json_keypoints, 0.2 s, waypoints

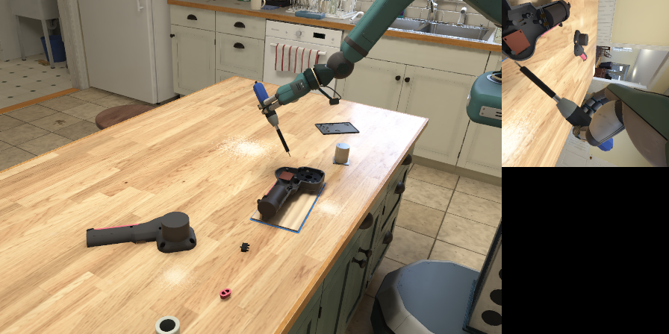R 659 347 201, 77 -16 -62, 21 98 1, 26, tips 16 29 123, 24 70 125, 6 71 124. Base. Camera 85 1429 653, 44 -76 -47, -85 -52 4
{"arm": {"points": [567.1, 366.0, 276.0, 654.3, 324.3, 201.3, 663.9, 369.6, 201.6], "thumb": [15.6, 29.0, 123.2], "index": [23.6, 70.2, 125.0], "middle": [6.2, 70.6, 124.2]}, "base": [0.0, 0.0, 0.000]}

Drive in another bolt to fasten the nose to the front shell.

{"arm": {"points": [515.0, 379.7, 278.6, 620.6, 356.0, 224.3, 623.0, 387.8, 224.6], "thumb": [17.6, 53.7, 114.2], "index": [21.6, 56.7, 121.5], "middle": [5.6, 60.2, 120.7]}}
